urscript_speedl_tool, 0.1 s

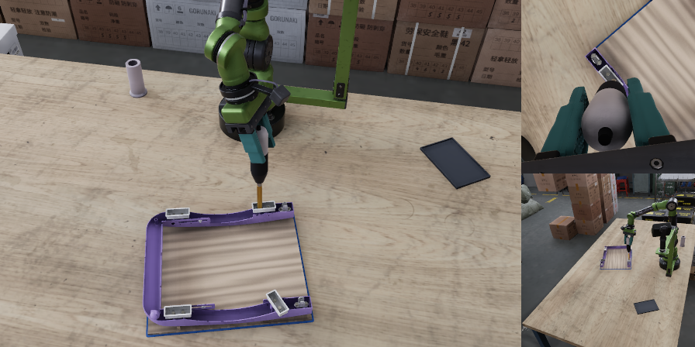R 3 744 799, 28 95 -13, -40 -1 -92, 37. Camera 961, 0 71 70, 100 0 0

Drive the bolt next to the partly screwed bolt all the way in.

speedl(in_tool([-0.008, 0.013, 0.008, 0.00, 0.00, 0.00]), a=5)
rq_move(254)
